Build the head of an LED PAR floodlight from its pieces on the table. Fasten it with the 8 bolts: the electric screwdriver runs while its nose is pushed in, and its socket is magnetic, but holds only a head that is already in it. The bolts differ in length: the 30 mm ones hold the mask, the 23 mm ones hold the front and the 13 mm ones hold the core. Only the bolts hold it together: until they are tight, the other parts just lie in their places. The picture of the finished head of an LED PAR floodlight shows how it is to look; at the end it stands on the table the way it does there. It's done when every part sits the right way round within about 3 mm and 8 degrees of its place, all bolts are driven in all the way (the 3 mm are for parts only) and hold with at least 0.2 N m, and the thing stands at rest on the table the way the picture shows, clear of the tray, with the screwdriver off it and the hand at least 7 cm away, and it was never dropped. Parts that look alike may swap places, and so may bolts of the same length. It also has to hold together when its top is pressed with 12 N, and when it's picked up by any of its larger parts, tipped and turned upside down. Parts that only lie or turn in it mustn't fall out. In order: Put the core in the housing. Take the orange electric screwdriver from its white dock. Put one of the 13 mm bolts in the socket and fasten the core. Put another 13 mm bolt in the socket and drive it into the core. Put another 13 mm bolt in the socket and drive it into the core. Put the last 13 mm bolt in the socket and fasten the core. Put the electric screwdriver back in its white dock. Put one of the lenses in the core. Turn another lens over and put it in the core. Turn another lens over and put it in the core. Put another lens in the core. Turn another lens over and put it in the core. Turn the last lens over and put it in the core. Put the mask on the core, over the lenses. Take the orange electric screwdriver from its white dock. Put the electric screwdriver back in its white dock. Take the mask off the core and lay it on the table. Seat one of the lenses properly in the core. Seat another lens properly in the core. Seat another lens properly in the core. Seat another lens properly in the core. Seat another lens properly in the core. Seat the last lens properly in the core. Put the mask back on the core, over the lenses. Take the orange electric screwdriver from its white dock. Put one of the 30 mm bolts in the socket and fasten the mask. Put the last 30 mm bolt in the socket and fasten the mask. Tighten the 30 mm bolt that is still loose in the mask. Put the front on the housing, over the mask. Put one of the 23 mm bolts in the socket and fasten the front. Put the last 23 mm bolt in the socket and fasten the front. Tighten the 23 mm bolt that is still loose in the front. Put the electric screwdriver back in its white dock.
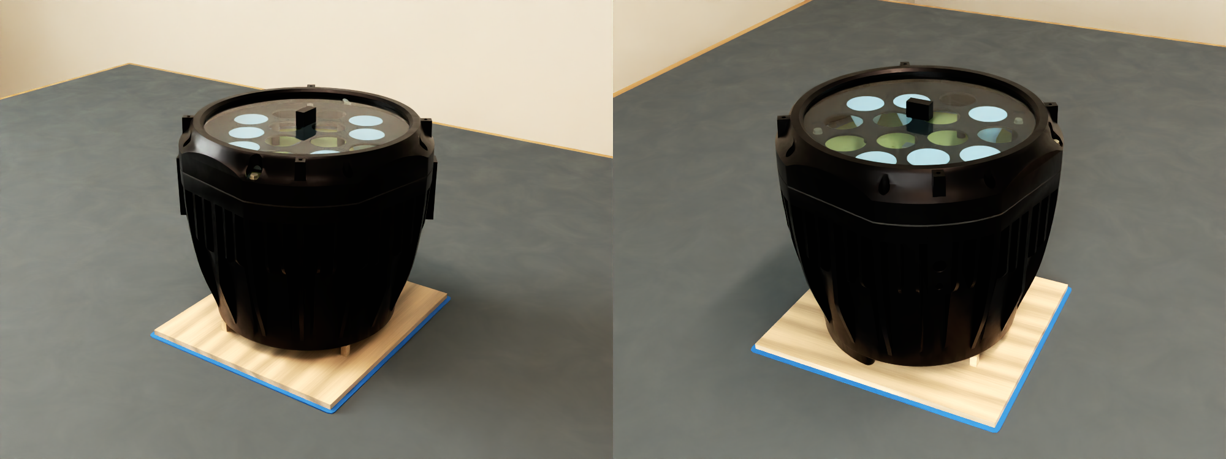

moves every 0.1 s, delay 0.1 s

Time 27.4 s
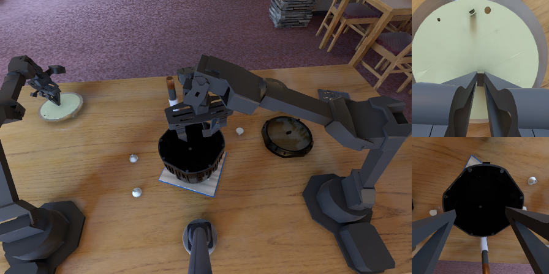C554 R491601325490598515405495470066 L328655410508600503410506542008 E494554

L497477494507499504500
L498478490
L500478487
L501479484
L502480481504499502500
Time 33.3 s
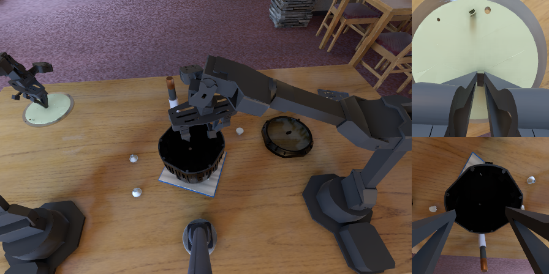C554 R495597322483596522408493461066 L338637390505600508410501544008 E494554

R544468474526471518500 L563458496508515502500
R542475478524472517500 L563459492508515502500
R533482485519478513500 L561461487508515501500
R523488490513484510500 L561462483508515501500
R514491494508490507500 L560463479508516501500
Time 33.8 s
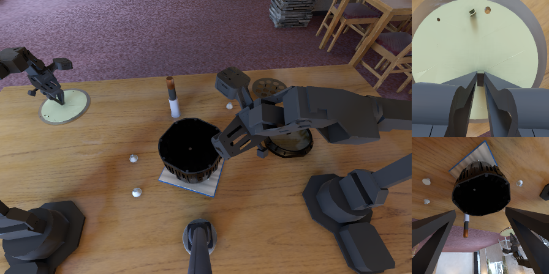C554 R509590313457582538427494432066 L360631387506599509419500559008 E494554

L559465476508516501500
L558467473508517500500
L555468471508517500500
L553470468508517500500
L552471465507517499500
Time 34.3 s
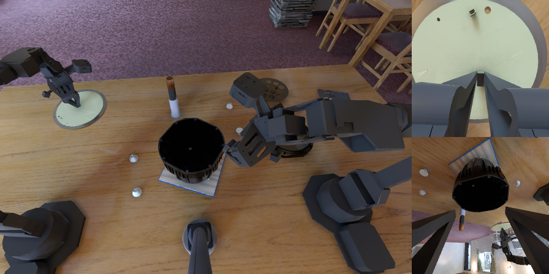C554 R512590312451577540433496426066 L384624376508599510435498576008 E494554

L551472463507517499500
L550473463507517499500
R502490499 L551469469508517498500
L552463479509517498500
L554464491508517497500
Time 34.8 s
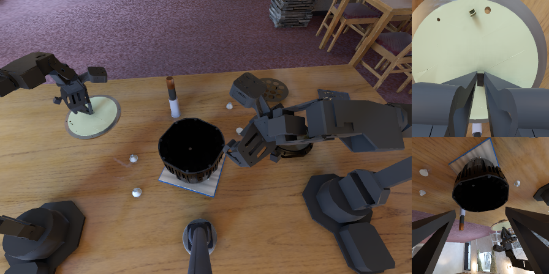C554 R512590312451577540433496426066 L402620364510599511451496587008 E494554

L557467502506516498500
L558468509506515498500
L558472509504514498500
L558471505505514497500
L560469501505514497500
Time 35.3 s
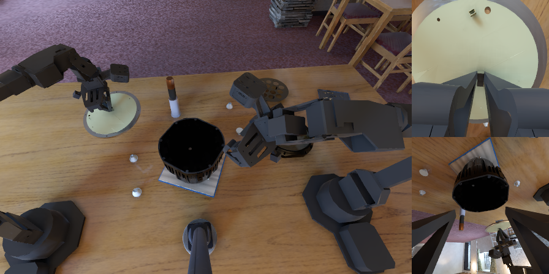C554 R512590312451577540433496426066 L425613362514599510473494596008 E494554

L563469497506515496500
L565469494506515496500
L565470490506515496500
L563470488505515496500
L561470484505515496500
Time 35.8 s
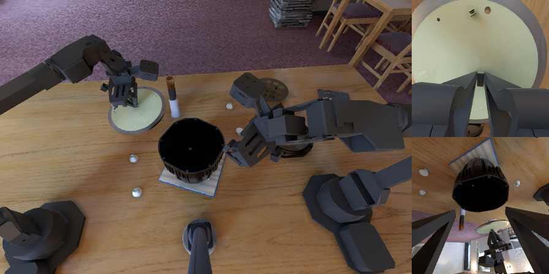C554 R512590312451577540433496426066 L448607359517598509493492599008 E494554

L559470480505515495500
L558470475505515495500
L558470471505515495500
L556472468505515495500
L554473466504515495500
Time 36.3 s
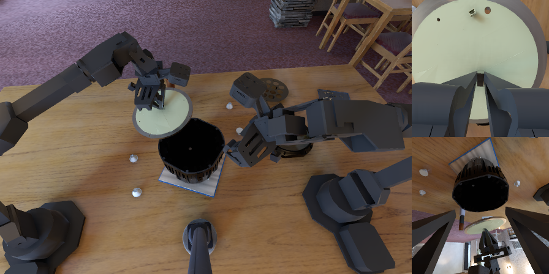C554 R512590312451577540433496426066 L468603352520598508510490599008 E494554

L547479467503513496500
L539485470502511497500
L528495476500508500500
L519503483498505502500
L510508490497502504500
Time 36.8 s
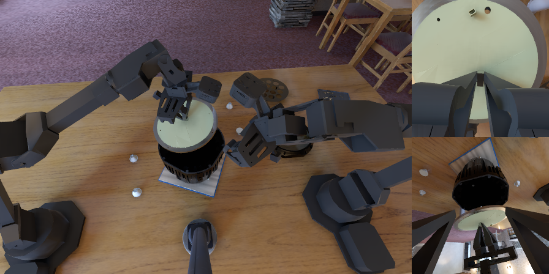C554 R512590312451577540433496426066 L486603339519598503527492596008 E494554

L505509495497501505500
L502506497498500504500
L502501497498500503500
L502496497500500501500
L503491497500500500500
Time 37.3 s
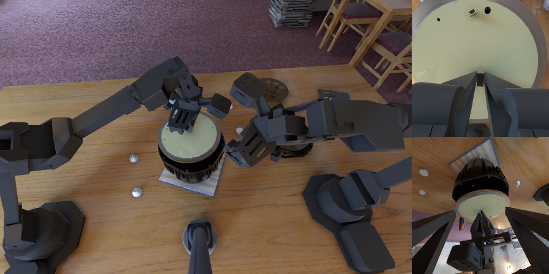C554 R512590312451577540433496426066 L487613337507600496529502596008 E494554

hold
hold
hold
hold
hold
hold
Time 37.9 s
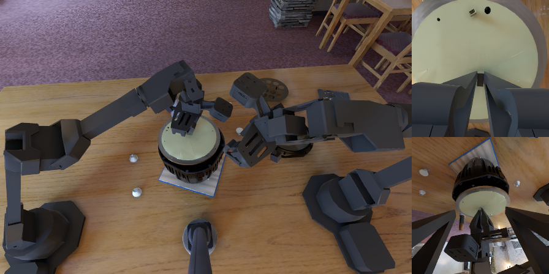C554 R512590312451577540433496426066 L487614337505600495529504596008 E494554

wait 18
L502481498504501495500
L501479497505501495500
L501482496
L501484495506501495500
L501483496
L501481496
